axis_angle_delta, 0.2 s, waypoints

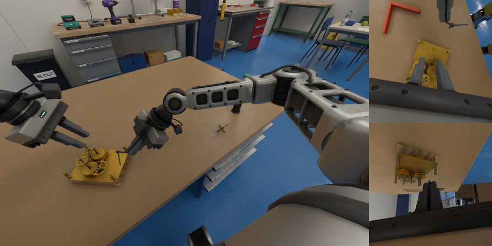R 403 11 136, 1 73 -69, -98 -13 -15, 3. L 452 127 195, -1 -40 -91, -93 34 -14, 24. Base. Head -25 45. Camera 114 -34 499, 64 -30 -71, -42 -91 0

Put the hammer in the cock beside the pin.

right position: -0.1 1.7 -0.9; rotation: 0.31 0.70 -0.64 8.1; gripper: 0.0
left position: -0.6 -0.1 0.4; rotation: -0.13 -0.42 -0.90 9.2
base: 0.0 0.0 0.0
head: 0.1 0.0
